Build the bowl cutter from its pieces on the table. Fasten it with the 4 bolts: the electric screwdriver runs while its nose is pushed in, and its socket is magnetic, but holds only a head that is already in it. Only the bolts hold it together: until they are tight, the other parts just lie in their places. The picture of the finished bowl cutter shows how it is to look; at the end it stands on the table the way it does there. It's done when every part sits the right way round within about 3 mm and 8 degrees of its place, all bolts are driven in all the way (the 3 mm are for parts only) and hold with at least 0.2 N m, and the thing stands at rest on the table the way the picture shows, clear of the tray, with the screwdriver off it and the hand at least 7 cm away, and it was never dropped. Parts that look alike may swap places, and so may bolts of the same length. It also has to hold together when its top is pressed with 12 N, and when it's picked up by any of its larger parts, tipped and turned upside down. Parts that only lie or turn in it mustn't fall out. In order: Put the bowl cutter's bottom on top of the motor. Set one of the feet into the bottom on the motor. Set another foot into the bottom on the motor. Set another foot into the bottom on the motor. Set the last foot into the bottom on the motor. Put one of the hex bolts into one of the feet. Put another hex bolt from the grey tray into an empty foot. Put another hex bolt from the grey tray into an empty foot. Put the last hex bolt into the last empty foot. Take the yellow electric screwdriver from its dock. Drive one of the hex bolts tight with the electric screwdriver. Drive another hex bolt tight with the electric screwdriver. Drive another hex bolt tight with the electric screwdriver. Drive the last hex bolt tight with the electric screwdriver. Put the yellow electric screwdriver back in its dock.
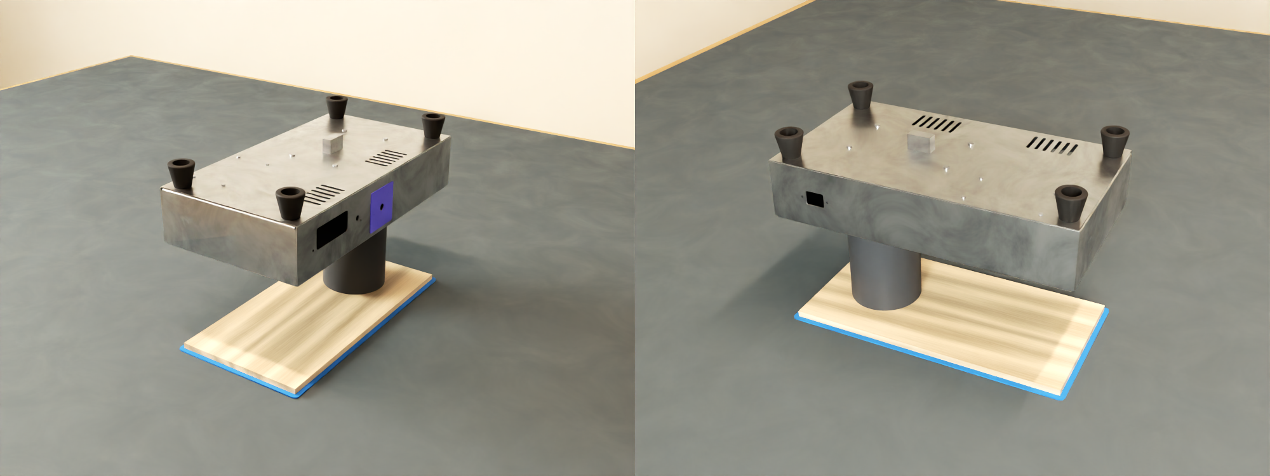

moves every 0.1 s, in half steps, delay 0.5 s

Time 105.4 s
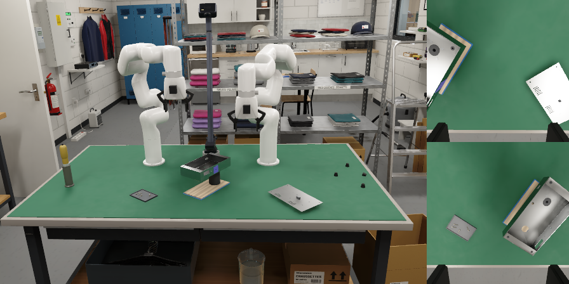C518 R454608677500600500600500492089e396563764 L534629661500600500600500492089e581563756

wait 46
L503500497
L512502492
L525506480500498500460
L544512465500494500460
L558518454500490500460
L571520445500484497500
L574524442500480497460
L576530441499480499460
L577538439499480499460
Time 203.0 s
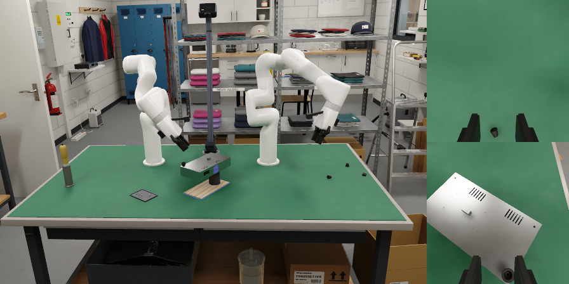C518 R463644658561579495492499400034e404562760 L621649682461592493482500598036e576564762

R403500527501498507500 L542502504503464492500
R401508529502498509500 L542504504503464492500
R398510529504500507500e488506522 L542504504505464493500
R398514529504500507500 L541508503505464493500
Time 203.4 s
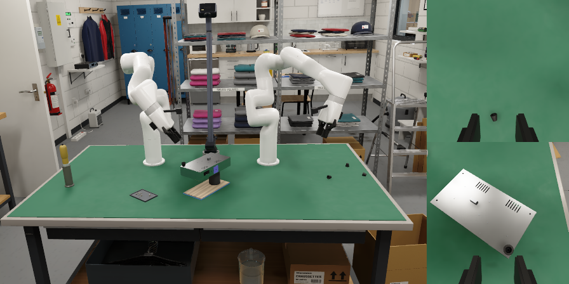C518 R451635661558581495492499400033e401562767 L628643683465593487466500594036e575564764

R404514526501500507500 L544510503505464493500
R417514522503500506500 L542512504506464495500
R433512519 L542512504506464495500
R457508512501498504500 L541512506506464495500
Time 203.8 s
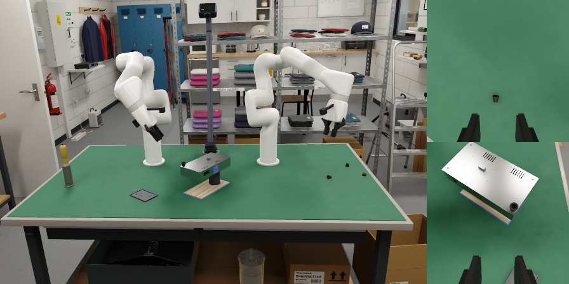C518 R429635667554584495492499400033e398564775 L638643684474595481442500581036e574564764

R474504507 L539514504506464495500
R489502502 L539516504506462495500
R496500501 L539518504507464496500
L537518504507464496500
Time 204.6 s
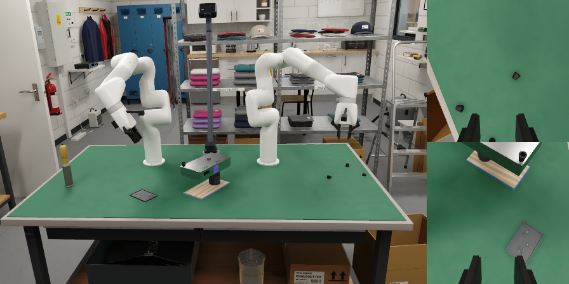C518 R405639673550587496492500400033e397565779 L655648686491598481409500541036e575563757

L534524504507466499500
L534526507507464499500
L531528507508462500500
L527530505508464500500
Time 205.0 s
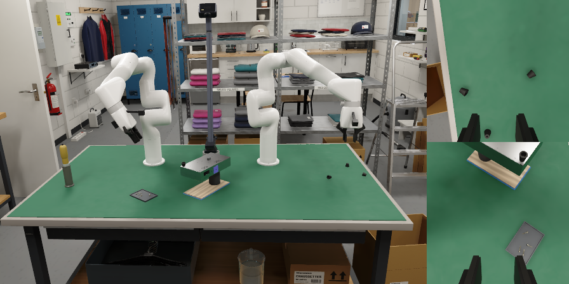C518 R405639673550587496493500400033e397565779 L664654687498599486401499512036e577562750

L527530502507466502500
L525532504507464502500
L523536504507464502500
L520536501507464502500
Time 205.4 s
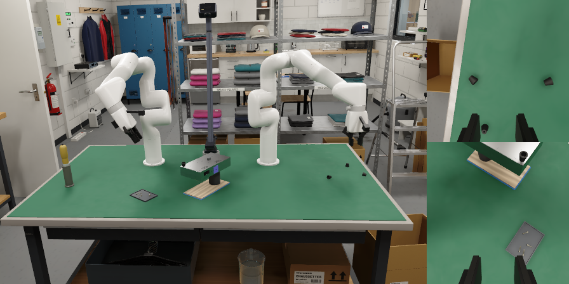C518 R405639673550587496493500400033e397565779 L671659689501600492401499484036e581563743

L518536502507464505500
L514538503507466505500
L514540503506464503500
L508542500504464504500
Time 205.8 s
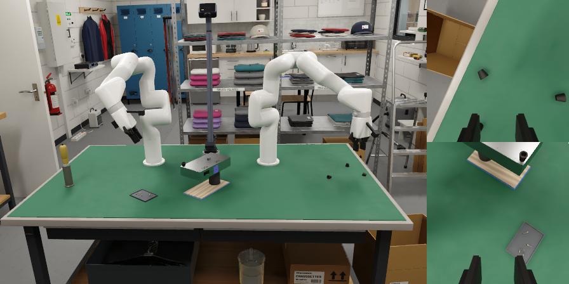C518 R405639673550587496493500400033e397565779 L677666689500600498409499458036e586564734

L510542502504466504500
L506550503504472504500
L504548499503480503500
L501542499501490501500
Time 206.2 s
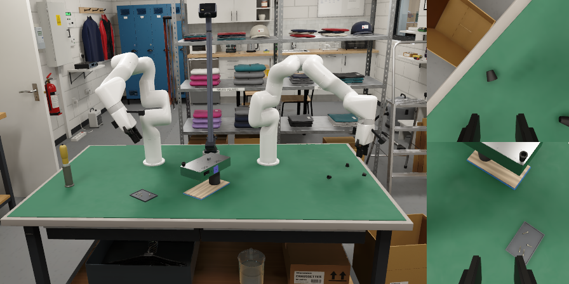C518 R405639673550587496493500400033e397565779 L681675690497600503424500435036e592568725

L503528500500496500500
L500514500
L499504499
hold
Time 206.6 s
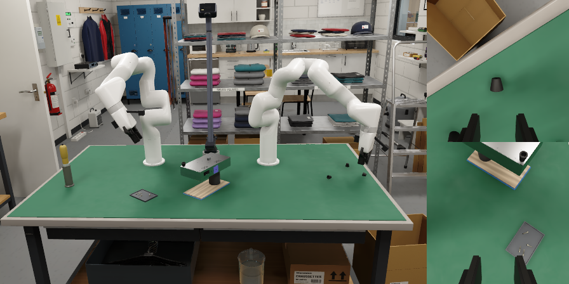C518 R405639673550587496493500400033e397565779 L682684690493600505442500419036e597573718

hold
hold
hold
hold
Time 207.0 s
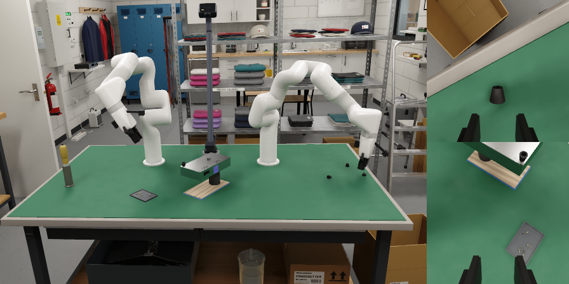C518 R405639673550587496493500400033e397565779 L683690690492600505445500417036e600575714

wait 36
L500506500
L500516500500502500500
L499528501501502499500
L500534503
L501532501
L501524501499500499500
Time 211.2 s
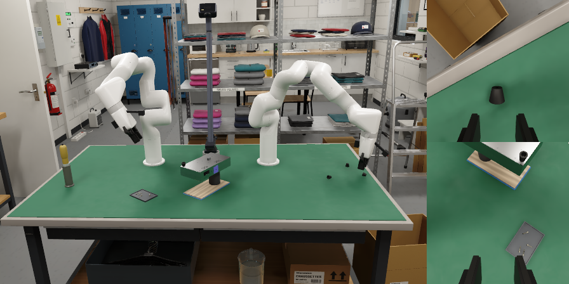C518 R405639673550587496493500400033e397565779 L683690690492600505445500417036e600575714

L500514500499502499500
L500510500
L500508500
L501506499
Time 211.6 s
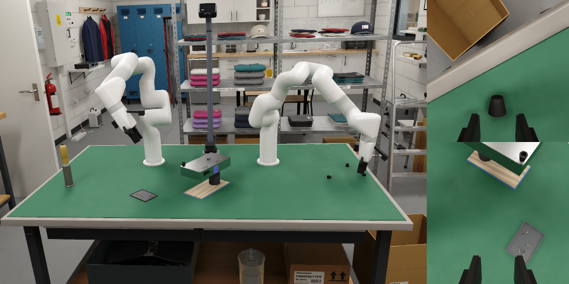C518 R405639673550587496493500400033e397565779 L683696690492600506444501417036e601577712

hold
hold
L499498499500500500476
hold
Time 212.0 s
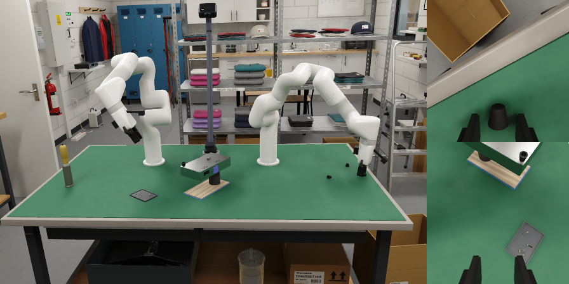C518 R405639673550587496493500400033e397565779 L683699690493600505443500418036e603579711

L500500500
hold
hold
hold
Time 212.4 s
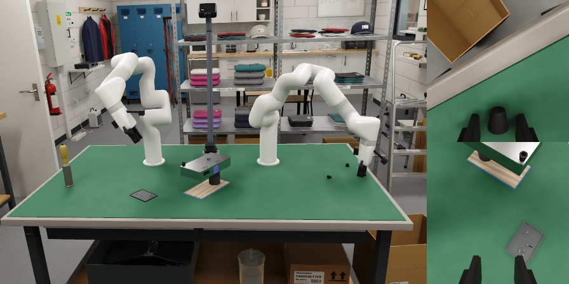C518 R405639673550587496493500400033e397565779 L683700690493600505443500418036e603579711

hold
hold
L500500500500500500492
hold
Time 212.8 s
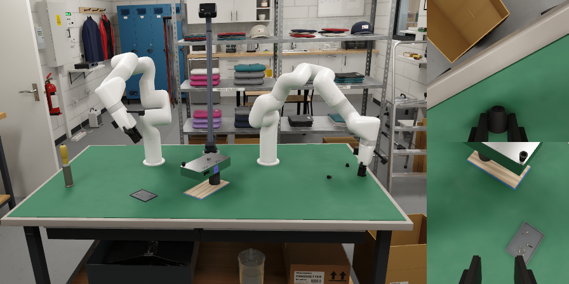C518 R405639673550587496493500400033e397565779 L683700690493600505443501418020e603579711

hold
hold
hold
hold
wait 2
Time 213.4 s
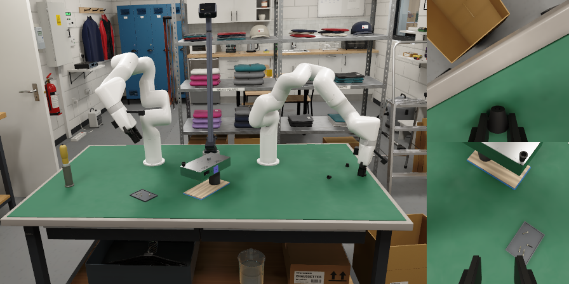C518 R405639673550587496493500400033e397565779 L683700690493600505443500418019e603579711

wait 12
L500494500
L500482500
L497458500
L487432501503498503500
L475416499505498506500
L453414497508498512500
L434418496511496517500
L420424495513494520500
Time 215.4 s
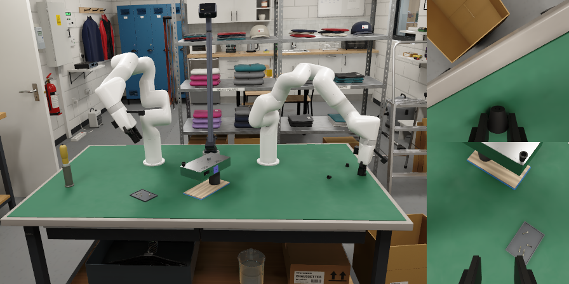C518 R405639673550587496493500400033e397565779 L683698690493600505443500418019e602578712

L410434496515494522500
L402446498516494523500
L397452497515492525500
L394458494515494525500
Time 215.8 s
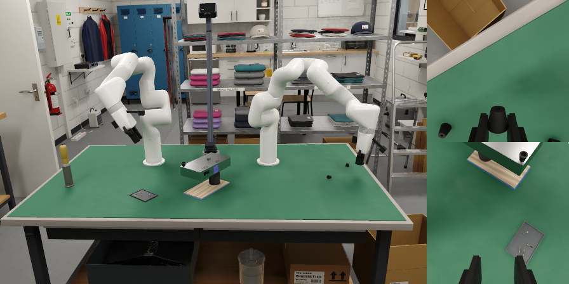C518 R405639673550587496493500400033e397565778 L677681690489599508444500417019e595571719

L394464494515494525500
L391468494513494526500
L388470494513494526500
L390472496513494526500
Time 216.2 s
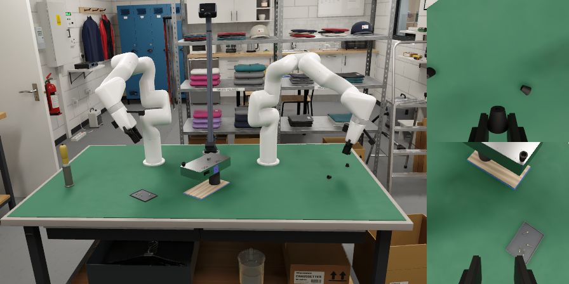C518 R405639673550587496493500400033e397565778 L661668689477596515448500415019e587566727

L388476494513494526500
L390478493512492525500
L387480493512494525500
L388482494512494525500
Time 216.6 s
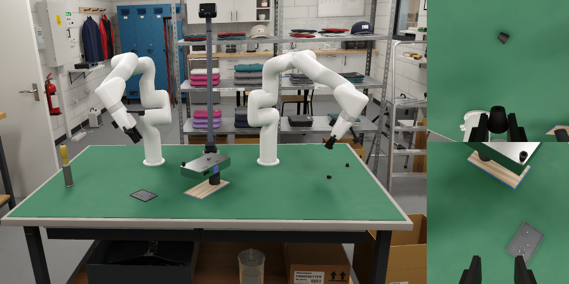C518 R405639673550587496493500400033e397565778 L635659688458588523452500412019e583564734

L387484493510492526500
L386486494510492526500
L390486493509492524500
L386490491510494526500
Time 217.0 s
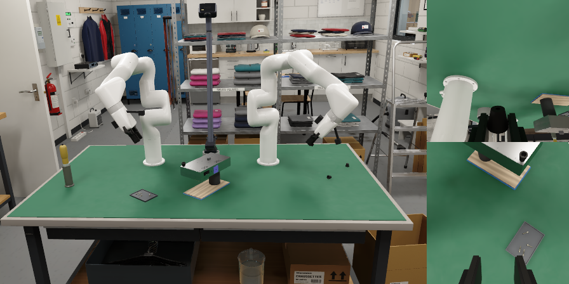C518 R405639673550587496493500400033e397565778 L614654686444578527456500410019e580563738

L386492491510494526500
L384494493510492526500
L390494493509490524500
L388498497507492526500
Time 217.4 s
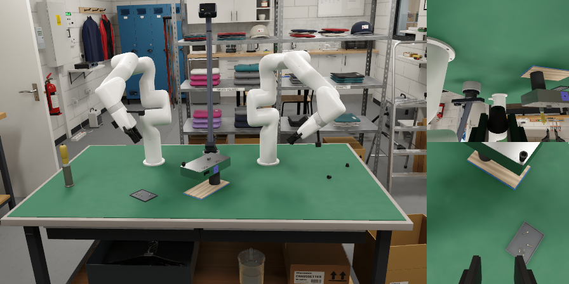C518 R405639673550587496493500400033e397565778 L587649684428563530461499408019e578562742

L388502497507492526500
L390504493507492526500
L388510494506492524500
L391518494506492521500
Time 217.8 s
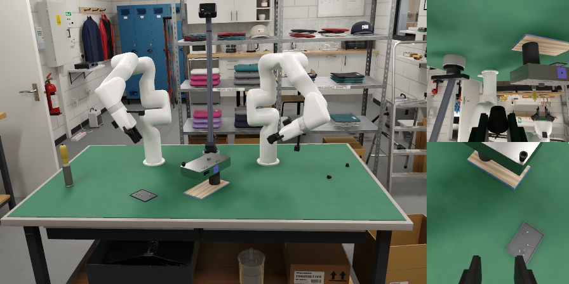C518 R405639673550587496493500400033e397565778 L563647682417546530465500406019e577562743

L398526496506492519500
L414534495504494513500
L436538496501496507500
L463536499
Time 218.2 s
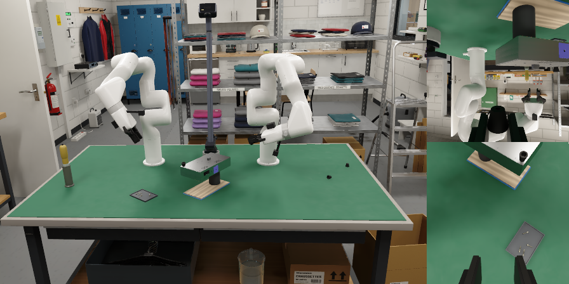C518 R405639673550587496493500400033e397565778 L539647681409528529470499405019e575562741

L486532499501496501500
L494526500
L500518500
L500510500
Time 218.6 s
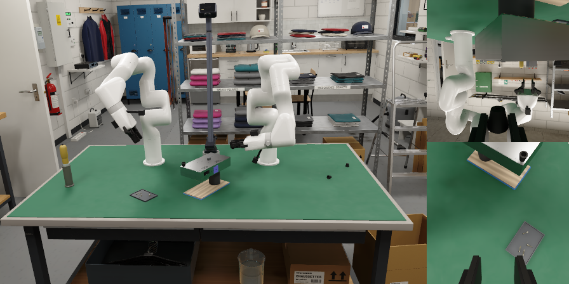C518 R405639673550587496493500400033e397565779 L517652679405515526473499404019e573563733

L500506500
hold
hold
hold
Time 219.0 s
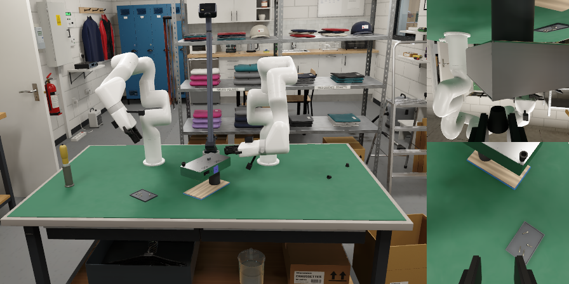C518 R405639673550587496493500400033e397565779 L512659679404513525475500403019e571565726

hold
hold
hold
hold
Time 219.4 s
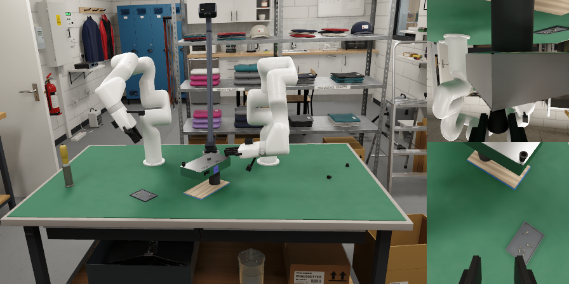C518 R405639673550587496493500400033e397565779 L512661679404513525475499403019e571565724

hold
hold
L500502500
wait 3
L500502500
hold
L500502500
hold
L500502500
hold
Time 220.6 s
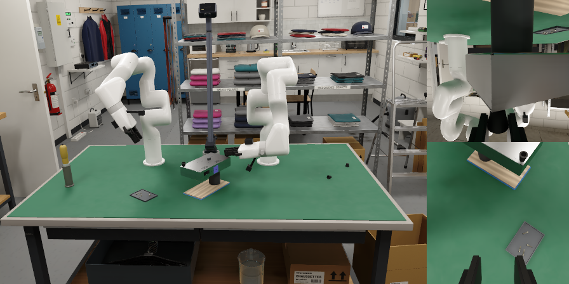C518 R405639673550587496493500400033e397565779 L512661679404513524475499403019e571565724

hold
hold
L500502500
hold
hold
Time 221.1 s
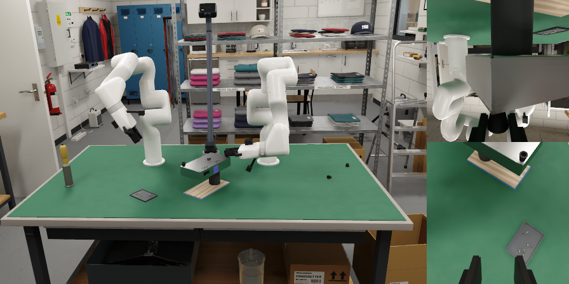C518 R405639673550587496493500400033e397565779 L512661679404513524475499403019e571565724

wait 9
L499502501
hold
hold
hold
hold
hold
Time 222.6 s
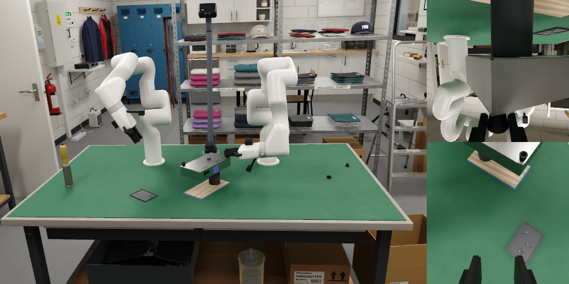C518 R405639673550587496493500400033e397565779 L512662679404513524475499403019e571565723

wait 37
L500500500500502500515
L500500500500502500514
L499500499500500500500
hold
L500500500
hold
L500494500
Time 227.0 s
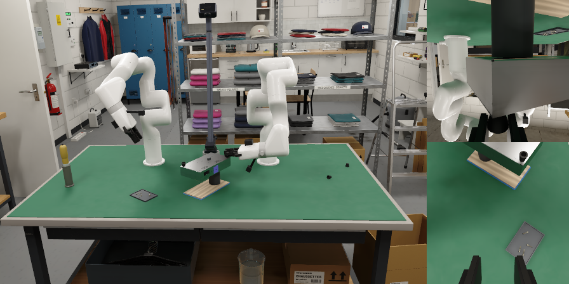C518 R405639673550587496493500400033e397565779 L512662679404513525475499403019e571566723

L500482500
L506470500
L517456503499502499500
L539452510499504496504
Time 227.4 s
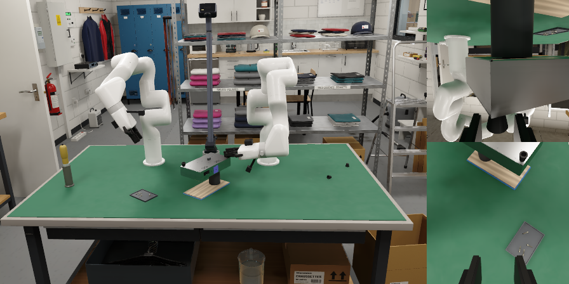C518 R405639673550587496493500400033e397565779 L512662679404513525475499403033e571566723

L564458517498508491500
L585468522495514486500
L594476525494520481500
L599486528491524478496
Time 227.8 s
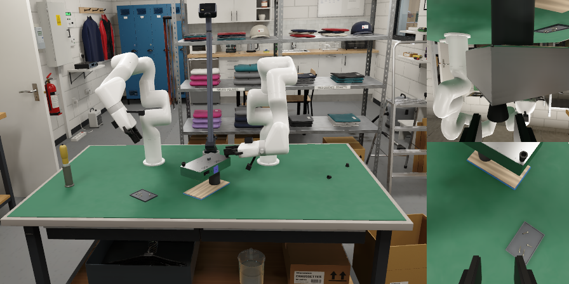C518 R405639673550587496493500400033e397565778 L512658679404513525475499403033e571565726

L604492527490528477500
L607496524490528477500
L602498525490528477500
L605500525487528477500
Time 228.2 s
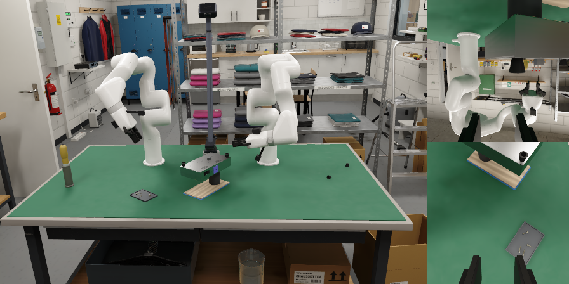C518 R405639673550587496493500400033e397565778 L525650683407520530469499405038e574562739

L605504525484530477500
L607506527485530478500
L604508527484528480500
L604508524482526481500
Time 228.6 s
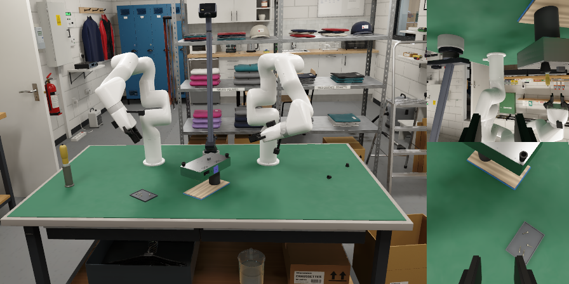C518 R405639673550587496493500400033e397565778 L547647689418537543453499412034e575562744

L605510522481528479500
L604512524481528479500
L601514524481528482500
L602516525479528484500
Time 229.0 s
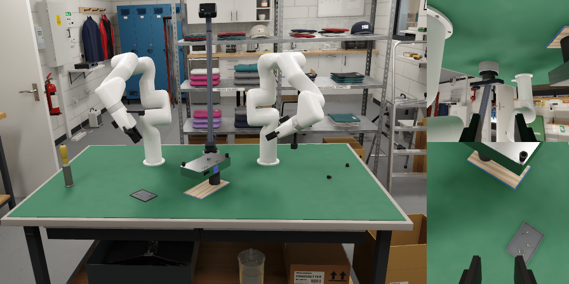C518 R405639673550587496493500400033e397565779 L570648695435555553437499423034e576562746

L601518524478528485500
L604520524477526484500
L602520522477528484500
L602522522476528486500
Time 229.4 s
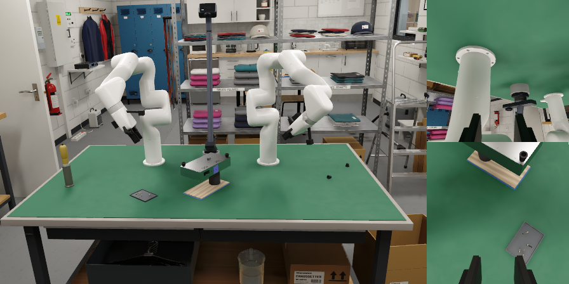C518 R405639673550587496493500400033e397565779 L592650701454570554424499436034e576562751

L598526521476526489500
L600528522475526491500
L598532524472528490500
L598536524472526490500
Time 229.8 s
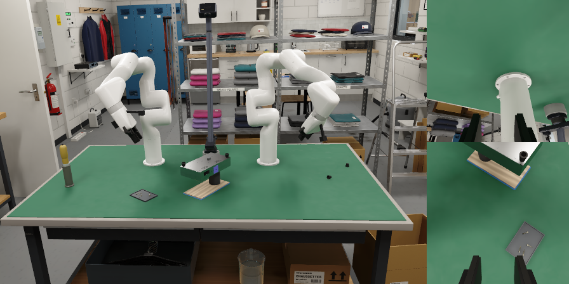C518 R405639673550587496493500400033e397565779 L614654706472583549413499452034e575563757

L597542522473526492500
L591548519473526495500
L591556519472526496500
L581562517473526498500
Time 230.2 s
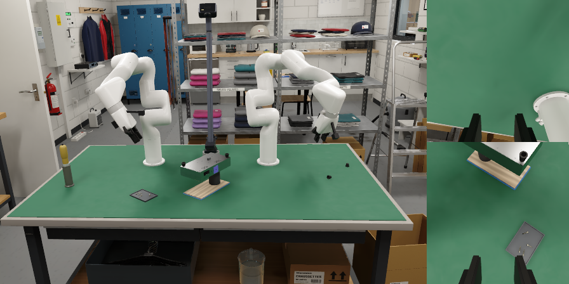C518 R405639673550587496493500400033e397565779 L636659711487592537405499469034e575563761

L573572517476524498500
L560574515480518496500
L543568512487510495500
L529560511493506495500
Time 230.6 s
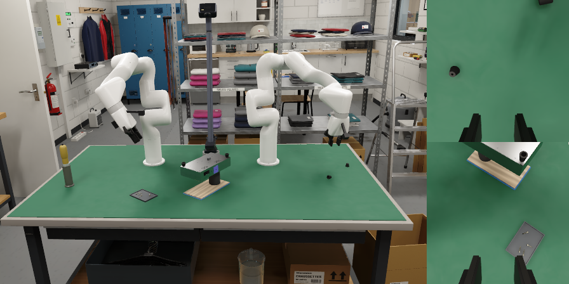C518 R405639673550587496493500400033e397565779 L656668716496598519401498488034e578563758

L513550505
L504534502
L501524499
L501514499
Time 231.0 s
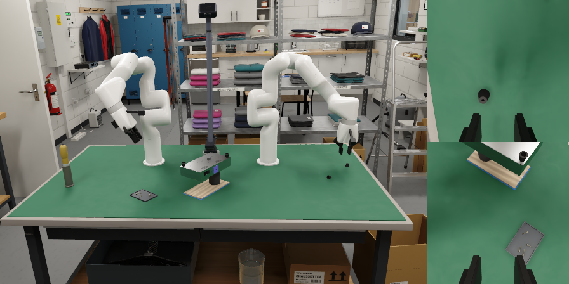C518 R405639673550587496493500400033e397565779 L671683720498600503400498505034e586564736

L500506500499500499500
hold
hold
hold
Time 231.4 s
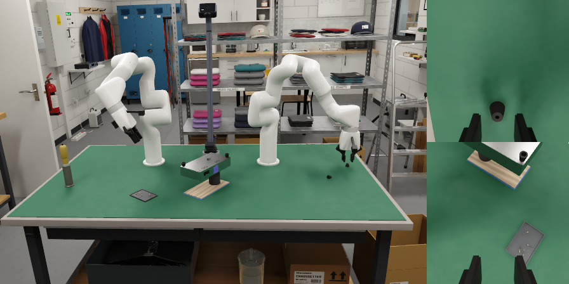C518 R405639673550587496493500400033e397565779 L675693721499600500400499507034e592569724

hold
hold
hold
hold
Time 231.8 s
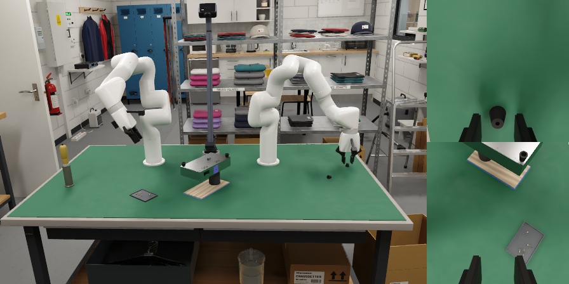C518 R405639673550587496493500400033e397565779 L675695721500600499400500507034e593569723

hold
L500506500
L501510499
L501512499
L501510499501500499500
L499508501
L500504500
hold
